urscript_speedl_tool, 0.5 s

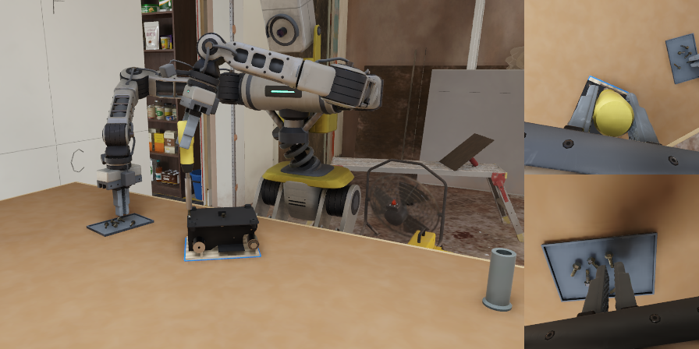R -382 382 1175, 0 100 0, 57 0 82, 9. L -173 159 981, -33 94 -11, -34 0 94, 34. Base. Camera 418, 0 23 97, 100 0 0

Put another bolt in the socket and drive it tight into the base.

speedl(in_tool([0.000, -0.001, 0.015, -0.01, -0.01, 0.00]), a=5) # right
rq_move(233) # right
speedl(in_tool([-0.004, -0.001, 0.009, 0.00, 0.00, 0.00]), a=5) # left
rq_move(199) # left
set_base([0.000, 0.000, 0.000])
